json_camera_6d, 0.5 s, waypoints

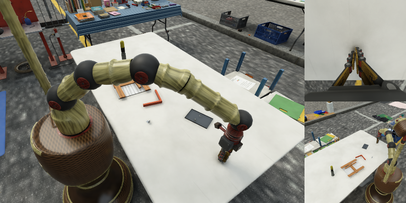R 343 277 861, 1 74 67, 84 -37 40, 1. Base. Camera 814, -1 -74 -68
{"arm": {"position": [0.343, 0.277, 0.861], "rotation": [-0.549, -0.560, 0.620, 0.836, -0.374, 0.402], "gripper": 0.001}, "base": [0.000, 0.000, 0.000]}

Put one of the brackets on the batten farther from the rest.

{"arm": {"position": [0.306, 0.240, 0.870], "rotation": [-0.632, -0.519, 0.575, 0.775, -0.430, 0.464], "gripper": 0.000}, "base": [0.000, 0.000, 0.000]}
